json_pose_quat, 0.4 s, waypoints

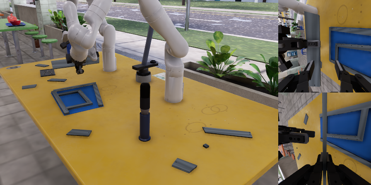R 399 -16 197, 10 61 -79, -11 -78 -61, 5. L 461 45 199, -22 -78 -59, 10 58 -81, 54. Camera 914 1144 536, -56 -73 -39, -79 61 0
{"right": {"position": [0.399, -0.016, 0.197], "rotation": [0.324, -0.943, 0.071, -0.030], "gripper": 0.005}, "left": {"position": [0.461, 0.045, 0.199], "rotation": [0.076, -0.092, -0.886, 0.448], "gripper": 0.054}}

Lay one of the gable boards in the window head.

{"right": {"position": [0.408, 0.001, 0.170], "rotation": [0.354, -0.931, 0.079, -0.033], "gripper": 0.000}}
